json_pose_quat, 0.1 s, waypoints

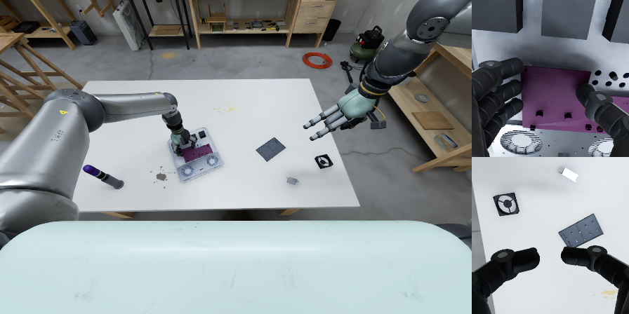R 458 -336 357, 0 0 -100, -18 98 0, 18, tips 0 -19 129, 23 99 132, 0 17 130, -23 103 129. L 590 271 34, -7 -1 -100, 44 -90 -2, 52, tips 0 35 144, 23 -34 146, 0 -35 146, -23 -35 146. Base. Head 0 60. Camera 122 -1 764, 50 0 -87, 0 -100 0
{"right": {"position": [0.458, -0.336, 0.357], "rotation": [0.001, 0.090, -0.996, 0.000], "gripper": 0.018, "thumb": [0.000, -0.019, 0.129], "index": [0.023, 0.099, 0.132], "middle": [0.000, 0.017, 0.130], "ring": [-0.023, 0.103, 0.129]}, "left": {"position": [0.590, 0.271, 0.034], "rotation": [0.004, -0.974, -0.225, 0.033], "gripper": 0.052, "thumb": [0.000, 0.035, 0.144], "index": [0.023, -0.034, 0.146], "middle": [0.000, -0.035, 0.146], "ring": [-0.023, -0.035, 0.146]}, "base": [0.000, 0.000, 0.000], "head": [-0.002, 1.049]}

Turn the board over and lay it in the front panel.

{"right": {"position": [0.459, -0.336, 0.357], "gripper": 0.019, "index": [0.023, 0.103, 0.129], "middle": [0.000, 0.018, 0.130]}, "left": {"position": [0.591, 0.271, 0.032], "rotation": [0.003, -0.974, -0.224, 0.036], "gripper": 0.063, "thumb": [0.000, 0.042, 0.145], "index": [0.023, -0.040, 0.146], "middle": [0.000, -0.039, 0.146], "ring": [-0.023, -0.039, 0.146]}, "head": [-0.001, 1.046]}
